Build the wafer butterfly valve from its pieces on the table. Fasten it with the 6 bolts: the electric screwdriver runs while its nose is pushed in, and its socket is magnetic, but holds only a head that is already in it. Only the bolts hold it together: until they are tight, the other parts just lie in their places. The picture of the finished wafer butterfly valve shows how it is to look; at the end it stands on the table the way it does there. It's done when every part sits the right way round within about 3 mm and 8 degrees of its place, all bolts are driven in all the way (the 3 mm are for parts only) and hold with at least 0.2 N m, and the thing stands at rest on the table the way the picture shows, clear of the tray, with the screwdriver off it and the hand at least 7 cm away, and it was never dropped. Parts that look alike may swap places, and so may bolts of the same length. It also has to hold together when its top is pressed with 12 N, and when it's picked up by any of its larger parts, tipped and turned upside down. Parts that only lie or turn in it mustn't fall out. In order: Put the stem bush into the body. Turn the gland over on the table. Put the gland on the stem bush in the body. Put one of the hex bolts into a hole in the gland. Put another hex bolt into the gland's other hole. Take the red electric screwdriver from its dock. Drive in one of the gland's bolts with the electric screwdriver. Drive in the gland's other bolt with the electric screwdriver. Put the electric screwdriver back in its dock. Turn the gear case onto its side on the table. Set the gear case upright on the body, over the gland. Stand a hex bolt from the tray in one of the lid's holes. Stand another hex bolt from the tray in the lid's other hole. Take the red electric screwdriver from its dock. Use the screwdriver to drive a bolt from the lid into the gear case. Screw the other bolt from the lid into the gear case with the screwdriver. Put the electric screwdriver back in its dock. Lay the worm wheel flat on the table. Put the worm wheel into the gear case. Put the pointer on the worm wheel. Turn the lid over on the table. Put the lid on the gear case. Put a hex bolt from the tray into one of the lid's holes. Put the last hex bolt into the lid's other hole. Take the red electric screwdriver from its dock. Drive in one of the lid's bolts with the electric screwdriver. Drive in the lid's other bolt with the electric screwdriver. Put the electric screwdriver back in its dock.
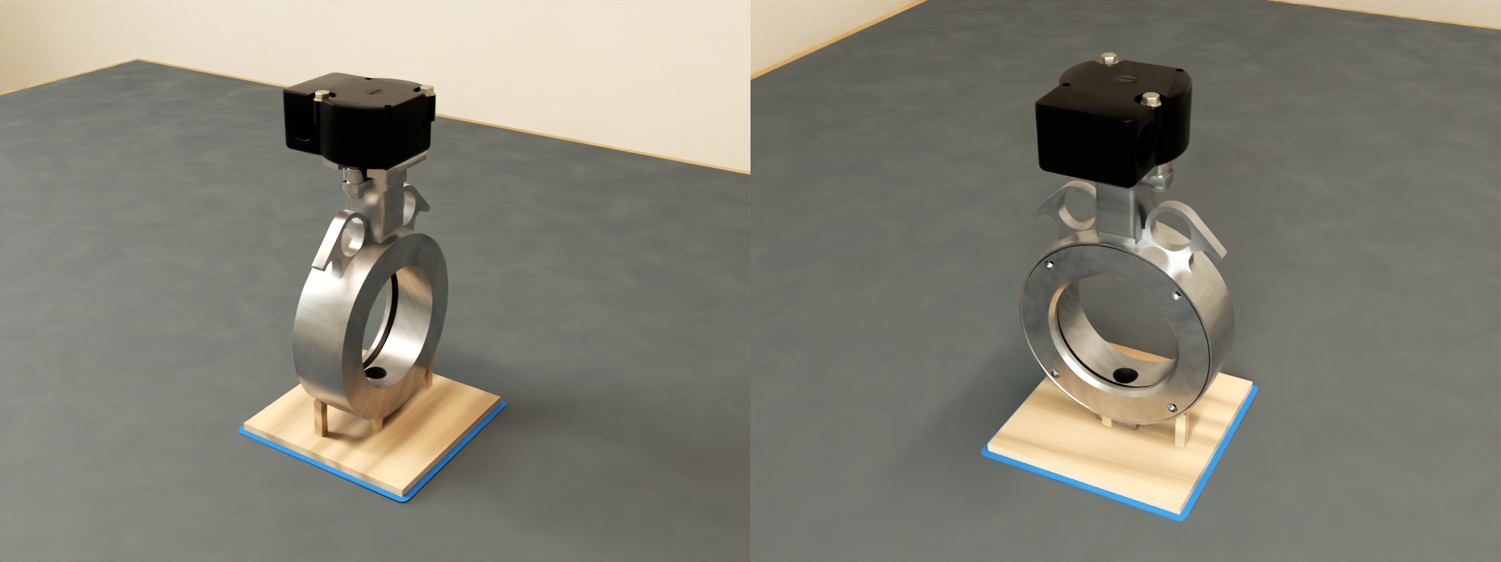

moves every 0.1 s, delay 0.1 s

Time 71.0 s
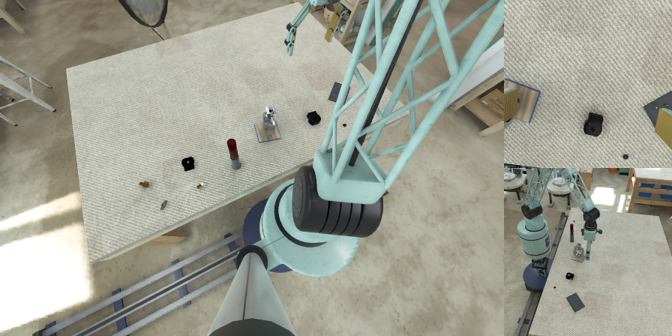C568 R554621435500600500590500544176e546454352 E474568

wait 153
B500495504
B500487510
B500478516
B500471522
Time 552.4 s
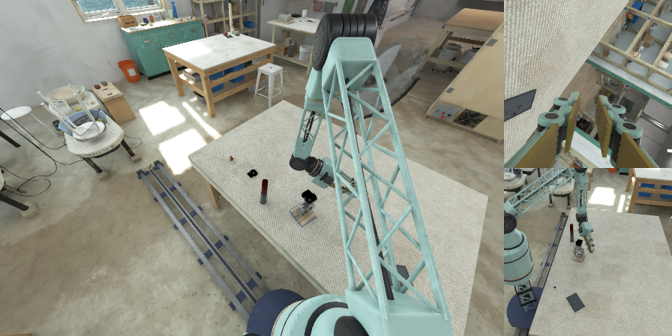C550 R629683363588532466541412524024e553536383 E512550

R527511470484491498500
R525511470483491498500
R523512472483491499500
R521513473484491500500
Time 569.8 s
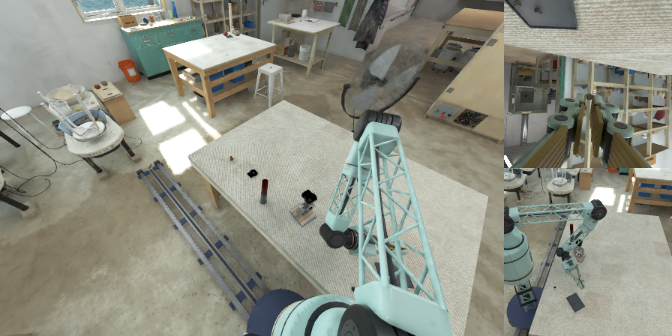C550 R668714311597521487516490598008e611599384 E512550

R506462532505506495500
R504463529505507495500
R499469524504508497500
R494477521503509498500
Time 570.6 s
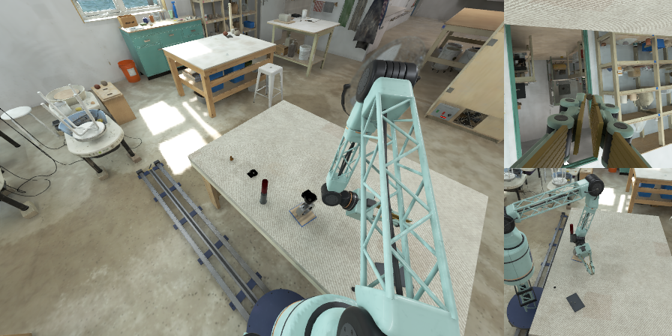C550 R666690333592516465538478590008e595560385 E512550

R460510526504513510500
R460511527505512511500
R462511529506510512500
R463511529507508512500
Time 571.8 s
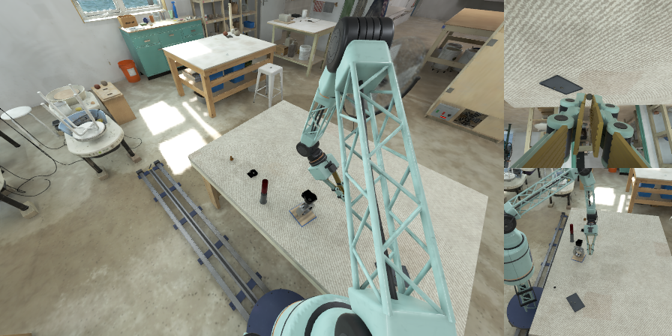C550 R617700371561560448572485567008e563537383 E512550

R466504534508502511500
R466502535508501511500
R467501534508500510500
R466501534508500509500
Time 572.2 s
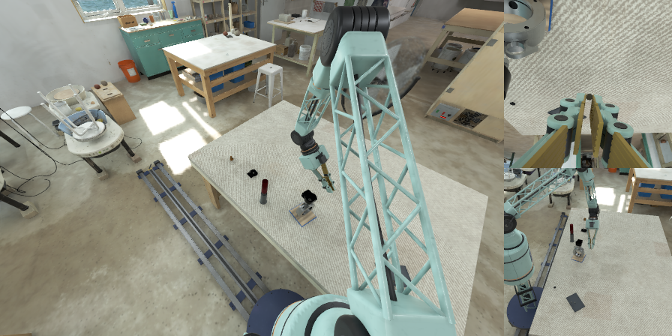C550 R601702387551573454576488564008e557532381 E512550

R466501534508500510500
R466499534508500510500
R467496533508500509500
R467494533509500509500
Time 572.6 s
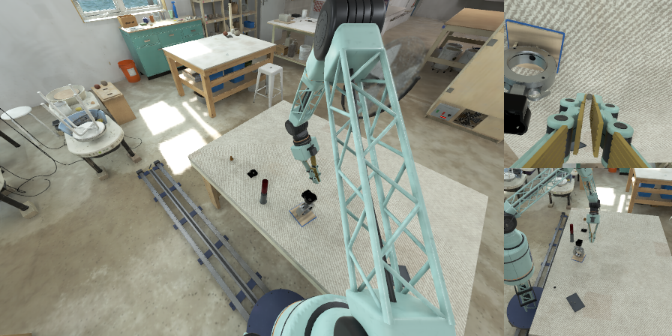C550 R586702402542583462577491564008e551528380 E512550

R468493533509500509500
R468492533508499509500
R468492534508499509500
R468492534508499508500
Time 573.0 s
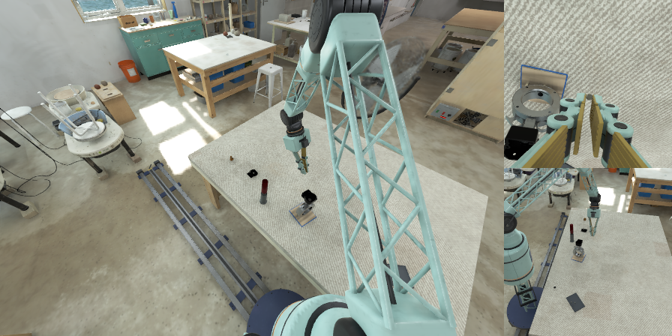C550 R571699417532591472577492563008e546523377 E512550

R469489534508499508500
R468488534509498508500
R468487533509498508500
R466489532508498508500
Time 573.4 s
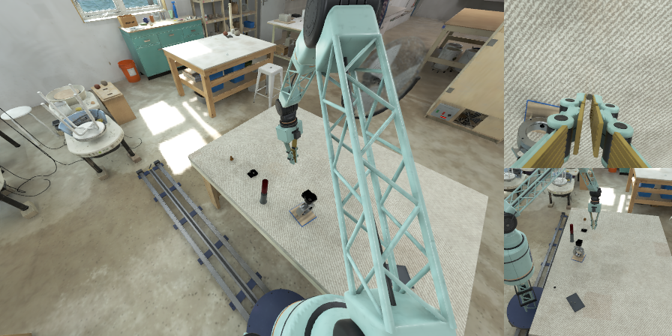C550 R557694432523596483576493564008e542519375 E512550

R464492532508498508500
R464495531508498508500
R464498529508498508500
R463504526507498508500
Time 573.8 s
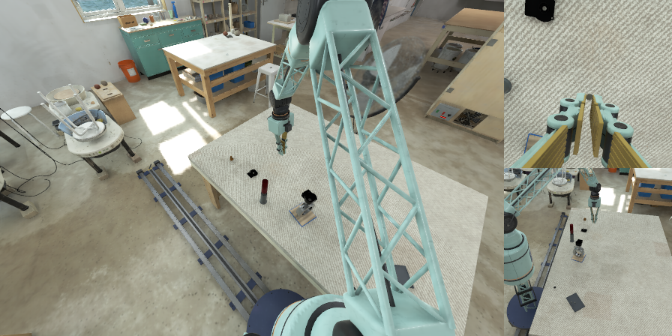C550 R541690446514599494575493566008e537518374 E512550

R463511523506498508500
R466517520505498508500
R468524515504498507500
R469530510504498506500
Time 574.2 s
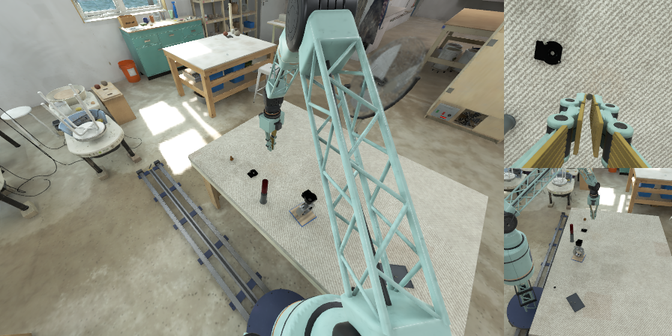C550 R525693457504600502574496567008e532523376 E512550

R469537507503498506500
R470541506502498506500
R471543504502499506500
R471543502503499506500
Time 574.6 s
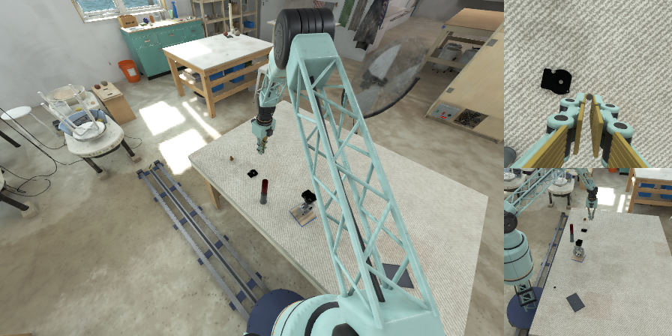C550 R511708461497600505572499569008e526535381 E512550

R475541499503499505500
R481540497502499504500
R488535494502499504500
R497528490
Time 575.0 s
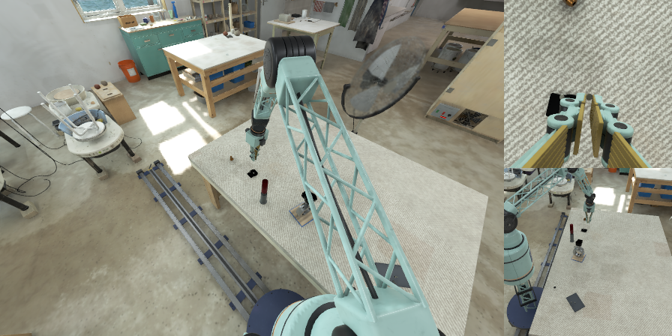C550 R500725462491599506571502570008e521549385 E512550

R504519489
R507513490
R507508493500500501500
R504504496
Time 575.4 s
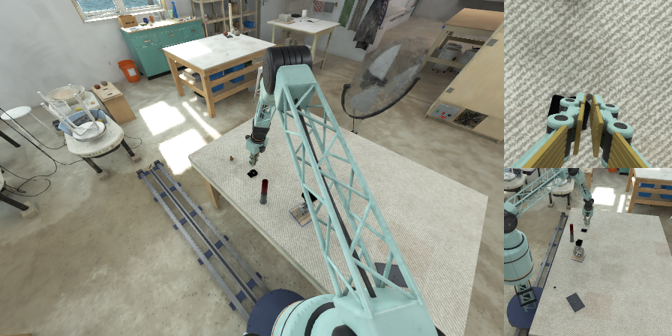C550 R500734458489599508571502571008e521553387 E512550

hold
hold
hold
hold
hold
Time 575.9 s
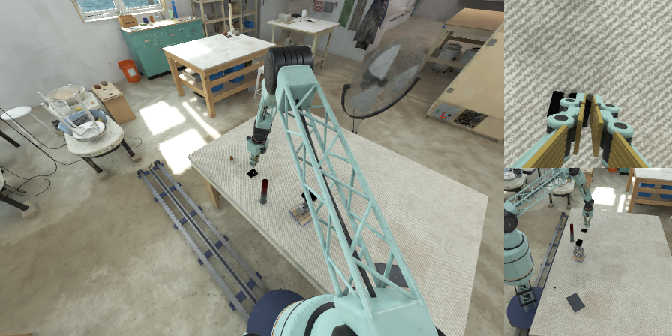C550 R501735457488599508571503571008e522553387 E512550

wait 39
R504501496
R510503490
R515505485
R517506483
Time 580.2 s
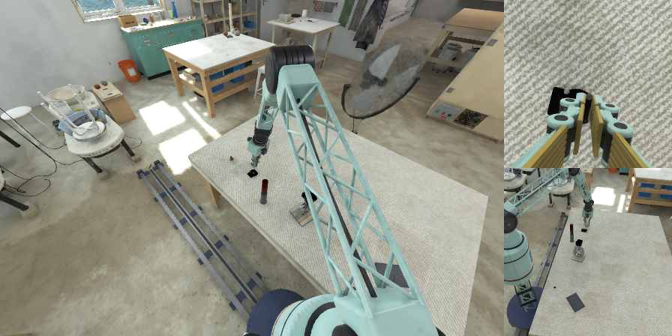C550 R503736455488599508571503571008e523552387 E512550

R514507485
R510507489
R507508493
R505508495
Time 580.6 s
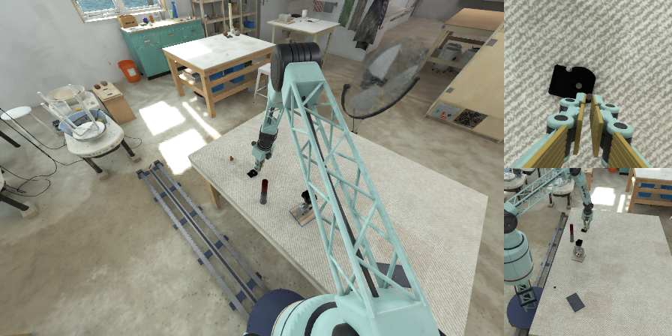C550 R509739449488599508571503571008e527551387 E512550

R502507497
R501506499
R500504499
R500503499
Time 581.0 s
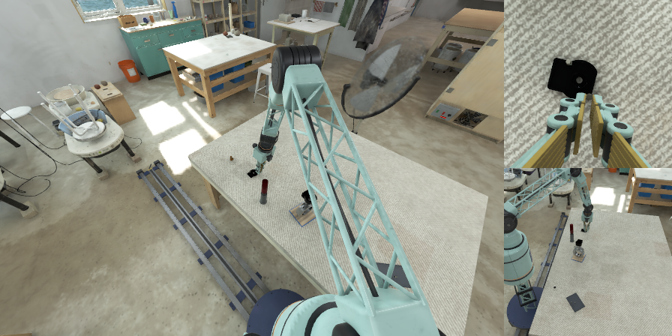C550 R510741448488599508571503571008e528553388 E512550

R500502499
R500502500
R500502500
hold
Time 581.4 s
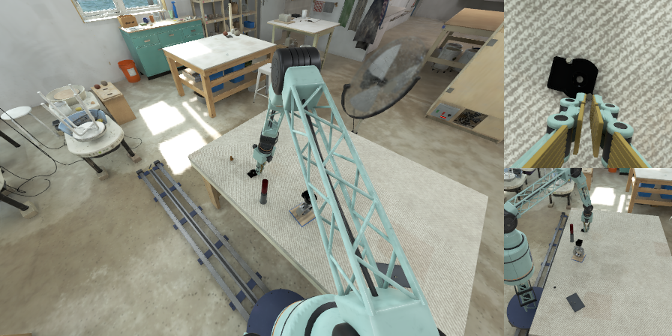C550 R510743448488599508571503571008e527554388 E512550

R500501500
hold
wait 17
R500501500
R500502501
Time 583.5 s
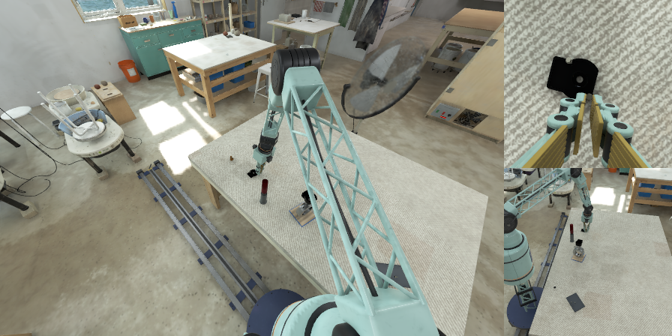C550 R510743448488599508571503571008e527555388 E512550

R500502501
R500502501
hold
R500502500
